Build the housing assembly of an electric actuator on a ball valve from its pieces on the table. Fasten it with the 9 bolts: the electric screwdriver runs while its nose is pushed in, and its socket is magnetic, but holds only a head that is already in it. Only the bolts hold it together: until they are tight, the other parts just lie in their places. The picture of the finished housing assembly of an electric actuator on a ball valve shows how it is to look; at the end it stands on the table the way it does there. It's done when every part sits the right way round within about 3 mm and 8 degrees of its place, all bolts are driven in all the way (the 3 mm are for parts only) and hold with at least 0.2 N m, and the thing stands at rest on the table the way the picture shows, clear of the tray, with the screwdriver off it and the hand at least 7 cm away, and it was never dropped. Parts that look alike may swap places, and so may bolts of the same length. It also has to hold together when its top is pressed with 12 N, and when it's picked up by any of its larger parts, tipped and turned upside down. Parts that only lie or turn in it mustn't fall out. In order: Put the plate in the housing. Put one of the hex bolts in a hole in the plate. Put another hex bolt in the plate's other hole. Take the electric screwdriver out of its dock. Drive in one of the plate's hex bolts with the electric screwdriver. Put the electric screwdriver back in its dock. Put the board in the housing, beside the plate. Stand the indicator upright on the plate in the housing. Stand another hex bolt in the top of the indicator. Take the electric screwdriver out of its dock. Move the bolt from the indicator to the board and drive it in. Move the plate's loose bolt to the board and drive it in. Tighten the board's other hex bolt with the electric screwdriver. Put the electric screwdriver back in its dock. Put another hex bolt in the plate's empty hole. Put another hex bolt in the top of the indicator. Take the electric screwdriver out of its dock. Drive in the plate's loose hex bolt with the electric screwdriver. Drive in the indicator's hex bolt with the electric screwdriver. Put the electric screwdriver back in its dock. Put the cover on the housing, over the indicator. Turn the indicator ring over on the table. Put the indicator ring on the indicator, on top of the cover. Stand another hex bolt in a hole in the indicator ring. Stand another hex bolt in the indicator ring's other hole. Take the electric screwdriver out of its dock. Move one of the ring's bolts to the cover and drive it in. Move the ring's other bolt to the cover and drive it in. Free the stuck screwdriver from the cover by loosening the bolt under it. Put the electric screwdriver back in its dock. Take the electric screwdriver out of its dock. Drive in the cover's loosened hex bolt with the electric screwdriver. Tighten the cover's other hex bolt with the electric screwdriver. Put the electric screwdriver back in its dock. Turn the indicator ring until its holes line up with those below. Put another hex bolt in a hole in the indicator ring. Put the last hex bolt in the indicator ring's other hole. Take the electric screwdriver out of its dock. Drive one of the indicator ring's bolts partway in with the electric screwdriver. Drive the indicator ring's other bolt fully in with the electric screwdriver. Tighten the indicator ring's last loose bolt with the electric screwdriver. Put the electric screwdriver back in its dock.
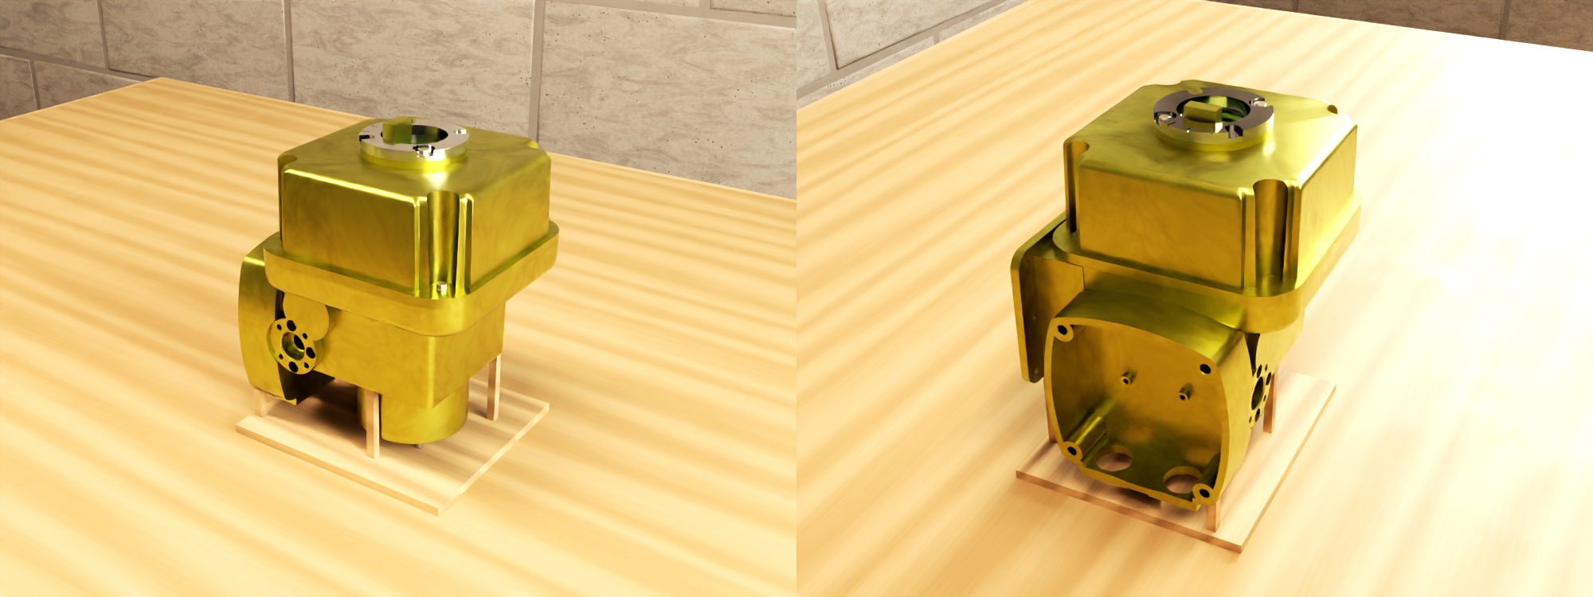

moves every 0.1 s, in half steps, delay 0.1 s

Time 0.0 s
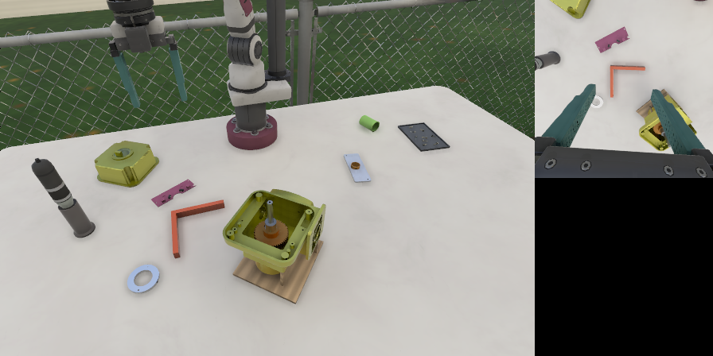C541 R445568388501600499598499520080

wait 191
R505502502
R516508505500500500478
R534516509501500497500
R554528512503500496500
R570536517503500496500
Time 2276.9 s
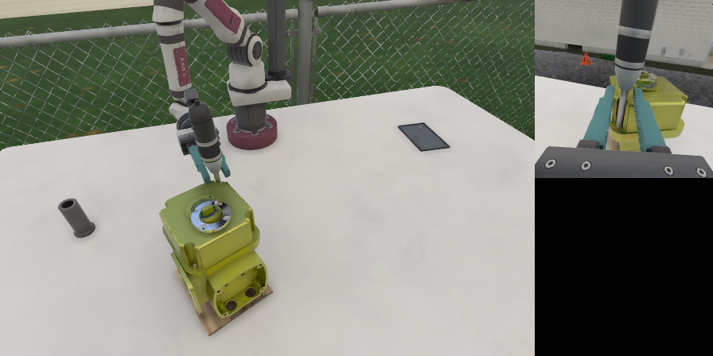C541 R475589354540507409408500460026

R504500491
R504500491
R503498489
R504498491
R506500490
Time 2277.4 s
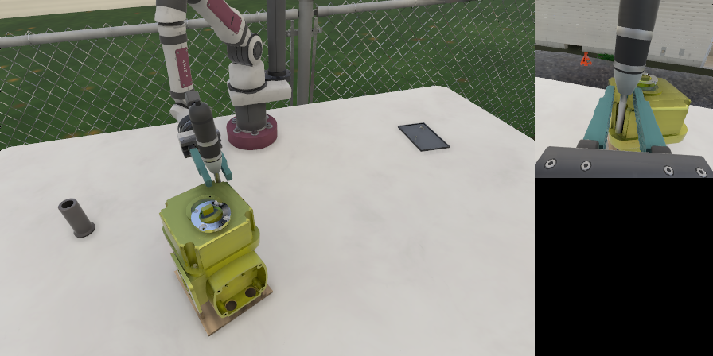C541 R476589351540507409408500460026

hold
R502500495
hold
hold
hold
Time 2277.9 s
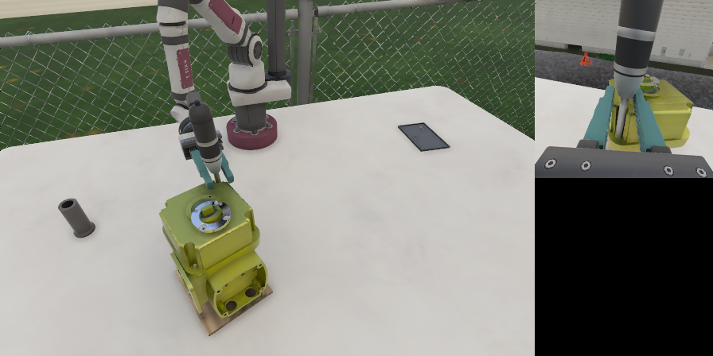C541 R476589350540507409408500460026

hold
hold
hold
hold
hold
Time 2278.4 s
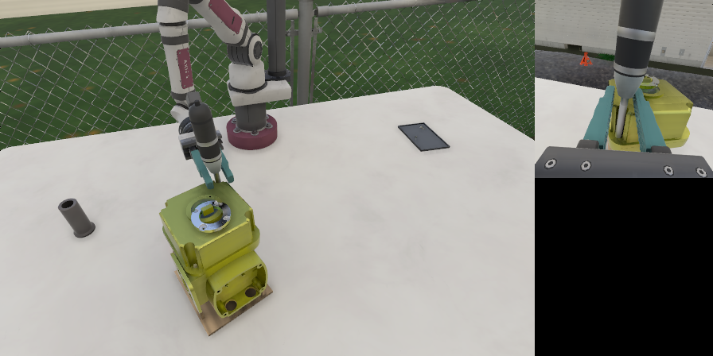C541 R476589350540507409408500460026

R500502500
R502502499
R501504497
R499504498
hold
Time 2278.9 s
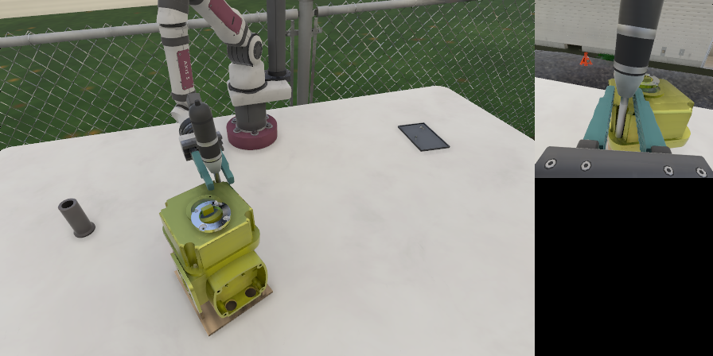C541 R476589350540507409408500460026

R500502500
R500502500
R500502500
hold
hold
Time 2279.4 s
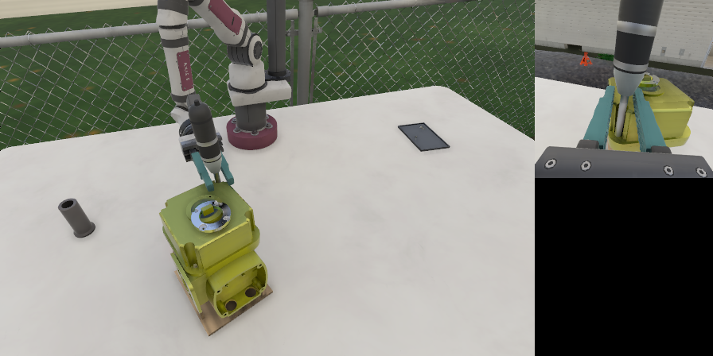C541 R476590350540507409408500460026

hold
hold
hold
hold
hold
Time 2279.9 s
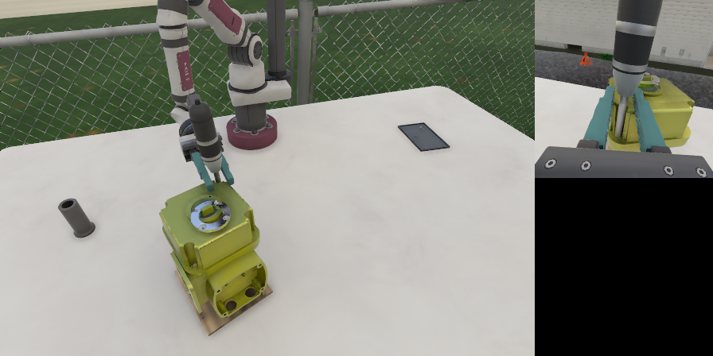C541 R476590350540507409408500460026

hold
hold
hold
hold
hold
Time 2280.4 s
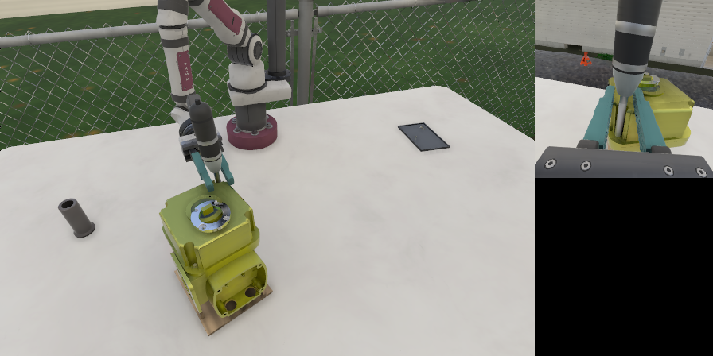C541 R476590350540507409408500460026

hold
hold
hold
hold
hold
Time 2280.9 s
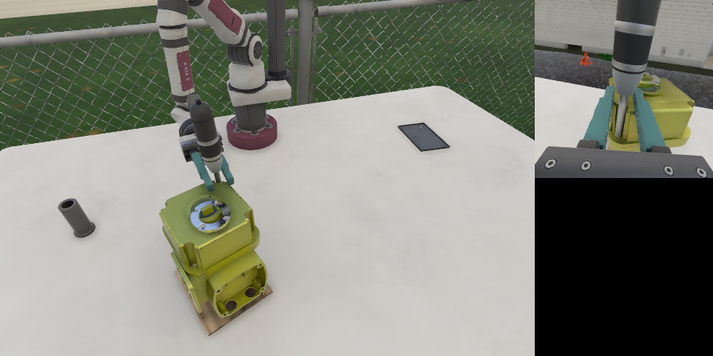C541 R476590350540507409408500460026

hold
hold
hold
hold
hold
